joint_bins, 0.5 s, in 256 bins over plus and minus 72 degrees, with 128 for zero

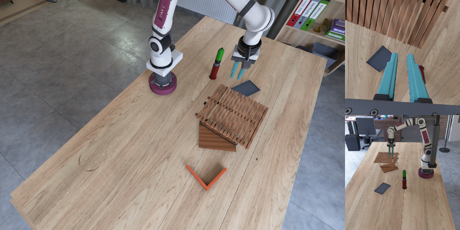R joints -2 11 103 -12 75 -126, 366 48 252, 4 14 -99, -97 -23 -7, 17. Camera 410 -489 725, -28 41 -87, 82 57 0

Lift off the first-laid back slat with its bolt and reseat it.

149 136 126 117 126 134 53
